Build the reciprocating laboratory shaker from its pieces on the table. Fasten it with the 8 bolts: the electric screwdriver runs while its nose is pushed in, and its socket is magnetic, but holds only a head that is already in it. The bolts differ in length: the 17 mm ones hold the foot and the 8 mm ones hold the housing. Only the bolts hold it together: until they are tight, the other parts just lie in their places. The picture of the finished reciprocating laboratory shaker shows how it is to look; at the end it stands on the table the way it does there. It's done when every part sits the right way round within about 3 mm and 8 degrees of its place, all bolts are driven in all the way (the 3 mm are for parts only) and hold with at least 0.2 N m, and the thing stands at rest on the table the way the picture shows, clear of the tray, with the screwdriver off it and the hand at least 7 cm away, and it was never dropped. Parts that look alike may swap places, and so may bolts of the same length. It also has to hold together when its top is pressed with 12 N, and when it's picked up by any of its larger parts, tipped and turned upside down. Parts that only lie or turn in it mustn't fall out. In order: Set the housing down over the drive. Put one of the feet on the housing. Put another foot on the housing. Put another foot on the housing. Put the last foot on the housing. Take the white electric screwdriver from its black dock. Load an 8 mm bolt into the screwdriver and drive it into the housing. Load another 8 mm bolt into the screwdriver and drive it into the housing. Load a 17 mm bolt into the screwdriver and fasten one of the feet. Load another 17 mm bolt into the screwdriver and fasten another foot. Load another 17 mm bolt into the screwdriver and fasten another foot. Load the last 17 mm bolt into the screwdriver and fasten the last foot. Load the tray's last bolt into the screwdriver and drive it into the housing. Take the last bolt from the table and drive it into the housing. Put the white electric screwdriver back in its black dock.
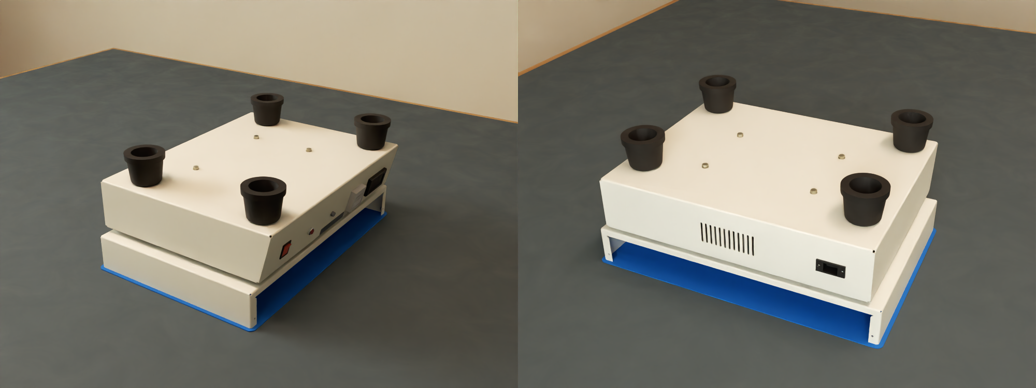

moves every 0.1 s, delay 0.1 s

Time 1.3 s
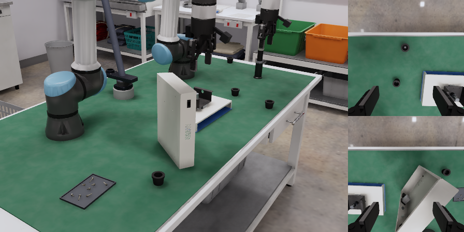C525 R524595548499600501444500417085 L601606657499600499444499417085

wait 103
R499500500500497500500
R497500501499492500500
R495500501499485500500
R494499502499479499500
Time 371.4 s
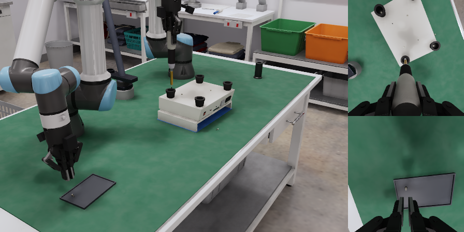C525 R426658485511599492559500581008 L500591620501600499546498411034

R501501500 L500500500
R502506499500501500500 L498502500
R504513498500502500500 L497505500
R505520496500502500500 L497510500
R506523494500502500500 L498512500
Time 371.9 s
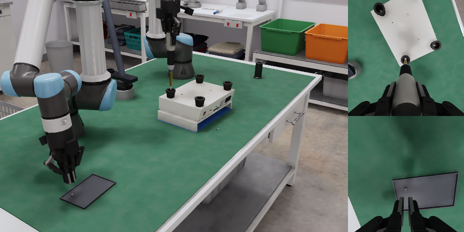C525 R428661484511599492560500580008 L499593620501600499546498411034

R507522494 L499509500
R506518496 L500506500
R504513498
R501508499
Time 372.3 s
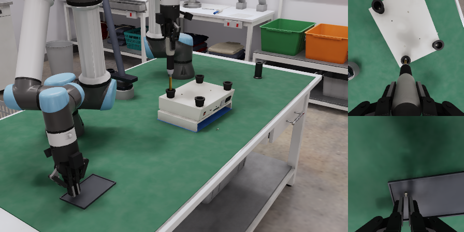C525 R430670482510599492561500579008 L498597620501600499546498411034

R500505499
R500503500
R500502500
hold
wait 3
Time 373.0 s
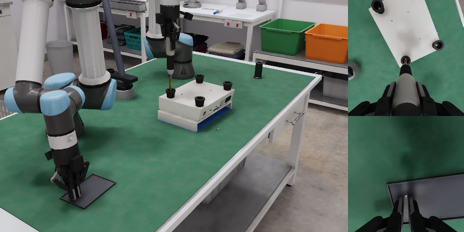C525 R430672482510599491561500579008 L498597620501600499546498411034

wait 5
R500502500500500500495
hold
R500502500500501500494 L500500500
L500503500
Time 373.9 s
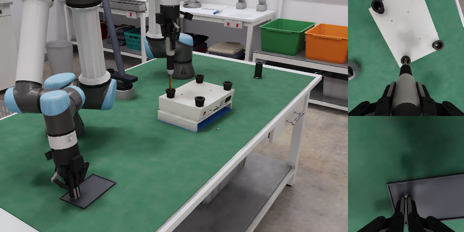C525 R430672482510599491561500579002 L498597620501600499546498411034

L500504500
hold
L500501500
hold
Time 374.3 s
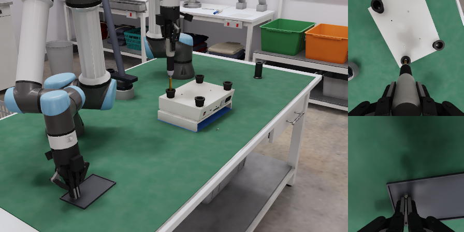C525 R430672482510599491562500578002 L498598620501600499546498411034

hold
hold
hold
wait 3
L501499500
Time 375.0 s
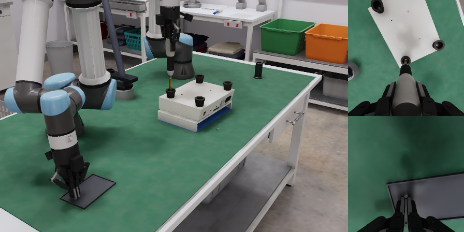C525 R430672482510599491562500578002 L498598620501600499546498411034

L502498500
L501497500
hold
L500500499
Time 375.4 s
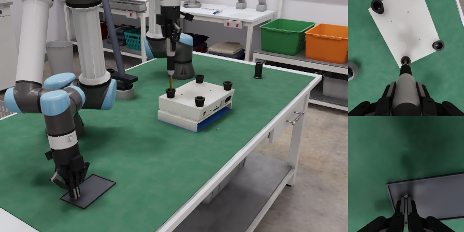C525 R430672482510599491562500578002 L499598620501600499546498411034

L500503499
L499503500
hold
L500502500
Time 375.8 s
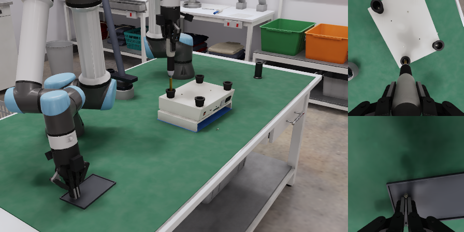C525 R430672482510599491562500578002 L499598620502600499546498411034

hold
hold
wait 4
L499501500
L499499501
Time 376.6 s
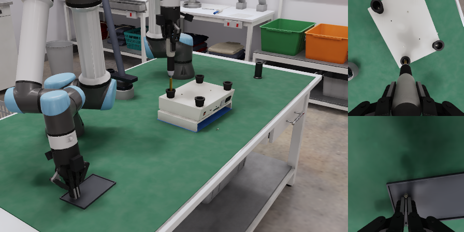C525 R430672482510599491562500578002 L499598620501600499546498411034

L499498501
hold
L500500500
L500503500
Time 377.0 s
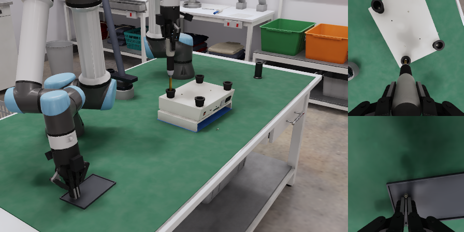C525 R430672482510599491562500578002 L498598620501600499546498411034

L500504500
hold
hold
hold
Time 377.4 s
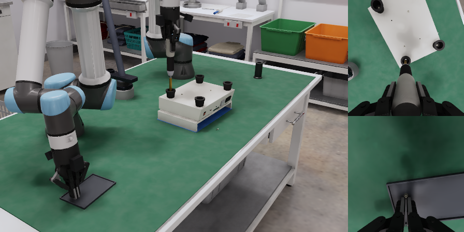C525 R430672482510599491562500578002 L498599620501600499546498411034

hold
hold
hold
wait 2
L500501500
